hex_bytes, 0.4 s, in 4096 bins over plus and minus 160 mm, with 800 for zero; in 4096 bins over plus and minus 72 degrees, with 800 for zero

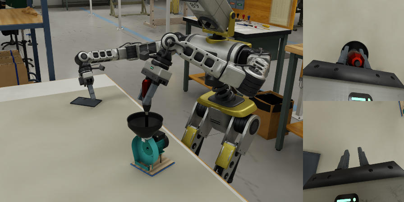R -289 633 1586, 29 85 -44, 22 -51 -83, 27. L -23 432 1074, -43 88 -22, -46 0 89, 30. Base. Camera 724, 0 38 93, 100 -1 0

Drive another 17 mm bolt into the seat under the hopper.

76D3DC68B97A7D3623C1A7FD807801800800800FFA800800800
